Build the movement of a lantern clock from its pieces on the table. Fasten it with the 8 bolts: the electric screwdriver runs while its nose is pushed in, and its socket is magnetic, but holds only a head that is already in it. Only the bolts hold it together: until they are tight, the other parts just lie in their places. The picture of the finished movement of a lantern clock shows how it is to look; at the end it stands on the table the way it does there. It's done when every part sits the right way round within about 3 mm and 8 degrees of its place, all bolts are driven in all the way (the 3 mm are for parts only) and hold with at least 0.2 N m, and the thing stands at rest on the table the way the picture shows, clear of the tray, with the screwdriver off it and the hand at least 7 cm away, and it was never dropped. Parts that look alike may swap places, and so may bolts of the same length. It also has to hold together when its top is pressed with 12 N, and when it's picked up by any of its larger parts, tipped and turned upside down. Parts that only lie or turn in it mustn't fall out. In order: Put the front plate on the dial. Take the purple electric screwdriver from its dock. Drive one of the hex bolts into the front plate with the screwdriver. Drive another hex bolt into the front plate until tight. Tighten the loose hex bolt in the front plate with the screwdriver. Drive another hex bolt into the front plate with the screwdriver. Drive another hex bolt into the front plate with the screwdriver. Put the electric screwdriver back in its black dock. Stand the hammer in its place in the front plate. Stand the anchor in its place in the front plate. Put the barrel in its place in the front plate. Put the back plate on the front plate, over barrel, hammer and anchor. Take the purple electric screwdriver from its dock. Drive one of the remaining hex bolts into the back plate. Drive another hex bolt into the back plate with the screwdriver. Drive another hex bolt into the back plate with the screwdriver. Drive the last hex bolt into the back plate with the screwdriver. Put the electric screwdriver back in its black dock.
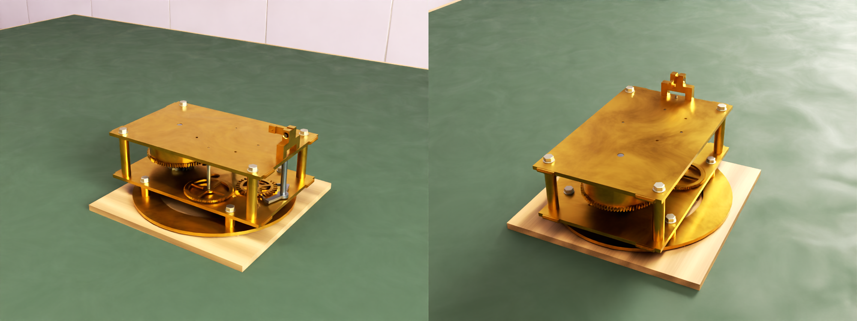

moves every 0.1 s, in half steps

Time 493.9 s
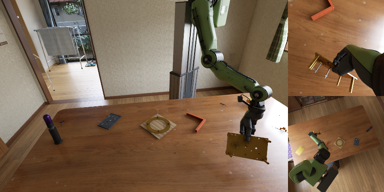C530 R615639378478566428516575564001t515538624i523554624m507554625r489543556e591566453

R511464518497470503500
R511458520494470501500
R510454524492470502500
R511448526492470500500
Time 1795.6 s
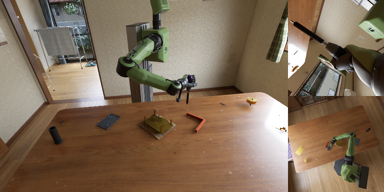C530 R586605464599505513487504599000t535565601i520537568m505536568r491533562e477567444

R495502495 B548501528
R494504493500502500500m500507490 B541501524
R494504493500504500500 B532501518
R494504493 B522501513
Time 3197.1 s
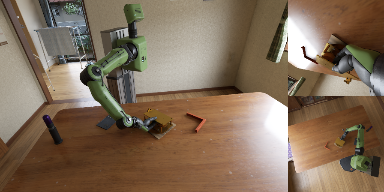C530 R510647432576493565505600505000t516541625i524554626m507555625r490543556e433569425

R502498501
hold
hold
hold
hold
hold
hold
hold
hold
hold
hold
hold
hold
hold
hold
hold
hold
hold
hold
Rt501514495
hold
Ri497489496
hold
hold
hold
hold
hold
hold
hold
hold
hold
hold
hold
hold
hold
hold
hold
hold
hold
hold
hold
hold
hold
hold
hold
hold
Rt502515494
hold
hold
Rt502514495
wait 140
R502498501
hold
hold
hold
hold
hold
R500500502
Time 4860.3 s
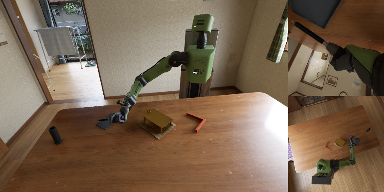C530 R445638426455453424506583444000t535563603i519537568m505536568r490533562e488635544

Ri501509488
Rr499511491
hold
Rr500511491
hold
hold
hold
hold
Ri502509488
hold
Rm501511491
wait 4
Ri501509488
Rm499511491
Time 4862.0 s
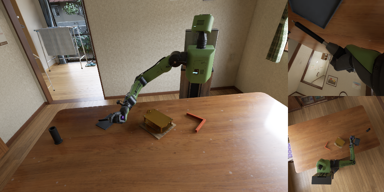C530 R445638426455453424506583444000t535563603i520537568m506536568r491533562e488635544

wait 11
Rr498511491
Ri500509488
hold
hold
hold
Ri501509488
Rr500511491
hold
Rm501511492
hold
hold
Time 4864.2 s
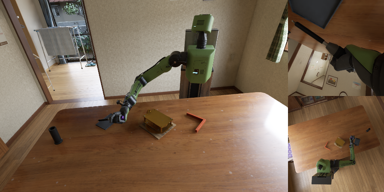C530 R445638426455453424506583444000t535563603i520537568m506536568r491533562e488635544

hold
hold
Ri502509488
hold
Rm499511491
hold
hold
hold
Ri501509488
hold
Rr498511491
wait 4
Rr499511491
Rm500511491
hold
hold
hold
Ri501509488r500511491
hold
hold
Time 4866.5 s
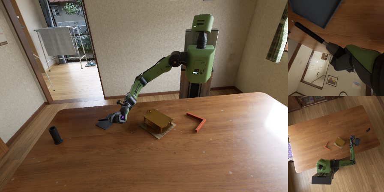C530 R445638426455453424506583444000t535563603i520537568m505536568r491533562e488635544

hold
hold
hold
hold
hold
hold
hold
Rr499511491
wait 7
Rr498511491
hold
hold
hold
hold
hold
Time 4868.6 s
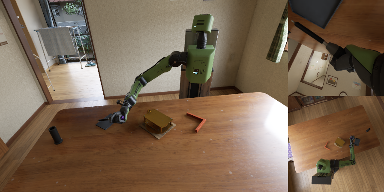C530 R445638426455453424506583444000t535563603i520537568m505536568r490533562e488635544

R502490501r499511491
R502478501e499478502
R502464501e500464500
R500452502e502452500
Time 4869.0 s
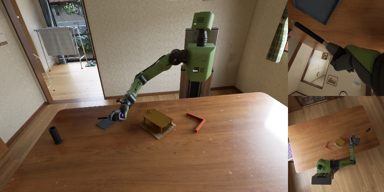C530 R445633426455453424506583444000t535563603i520537568m505536568r490533562e488631544

R500444502m501511491r500511491e500444502
R500436502e500434502
R502430501e502428501
R502428501e506424500
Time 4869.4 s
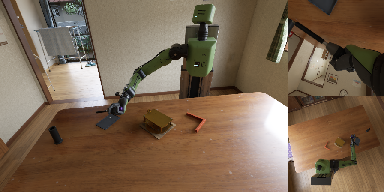C530 R445619426455453424506583444000t535563603i520537568m506536568r491533562e487619545

R502428501m500511491e510424499
R500434502e516426498
R500442502e519430495
R500452502i500509488m499511491e524440496
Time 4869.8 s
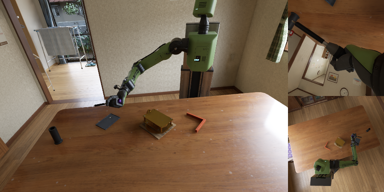C530 R445607426455453424506583444000t535563603i520537568m506536568r491533562e485607545

R502464501e523452494
R502478500r499511491e523466494
Re519480495
Re514488498
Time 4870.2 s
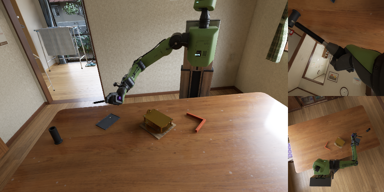C530 R445603426455452425506583444000t535564603i519537568m505536568r491533562e487601544

R500498502i501509488e508492500
hold
hold
Rr498511491
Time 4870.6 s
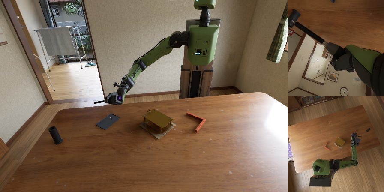C530 R445603426455452424506583444000t535564603i520537568m505536568r491533562e488601544

R500498502
hold
hold
hold
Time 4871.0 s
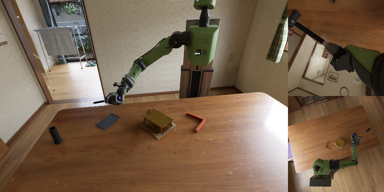C530 R445603426455453424506583444000t535564603i520537568m505536568r490533562e488600544

Ri502509488r499511491
hold
Rr500511491
hold
hold
hold
Rm500511491
hold
hold
hold
Ri501509488
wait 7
Rr498510491
hold
hold
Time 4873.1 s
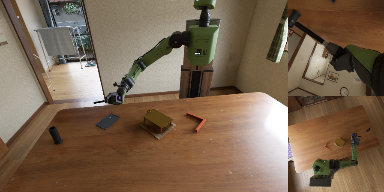C530 R445603426455453424506583444000t535563603i520537568m505536568r490533562e488600544

hold
hold
hold
Ri501509488r500511491
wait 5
R504498501500498498500
R508500500499496496500
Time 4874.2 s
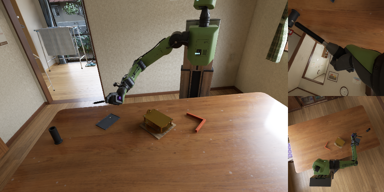C530 R445603426455452424507582444000t535563603i520537568m505536568r491533562e488600544

R517498502496492493500
R526496504495486489500
R535494508496480485500
R543494507496476483500
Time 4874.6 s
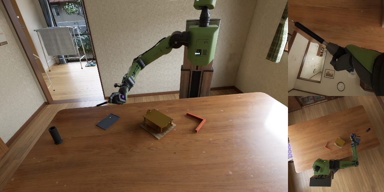C530 R451603427459453422521579442000t535563603i520537568m505536568r491533562e487598547

R548494508497474480500
R550494508498472478500
R551494507498472478500
R550494508500472477500r499510490
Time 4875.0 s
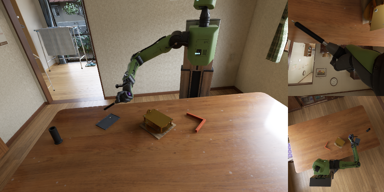C530 R461602428468457416544572447000t535563603i520537568m505536568r491533562e484591551

R550494510502472477500
R550494510504472476500
R550492510506474476500
R550490510507474478500
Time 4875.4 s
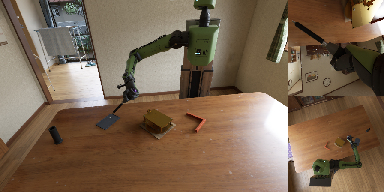C530 R472602429478465409566564459000t535563603i520537568m505536568r491533561e481583552

R551490512509474477500
R549492514509474477500r498511491
R549492514511474477500m500512492
R549492514511476477500
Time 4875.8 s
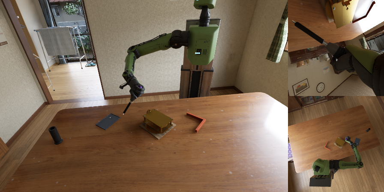C530 R483601432490473404582553477000t535563603i520537568m505536568r490533562e478576552

R551490514512476476500r499511491
R552490516512476476500
R550492518515476478500
R549492521515476478500
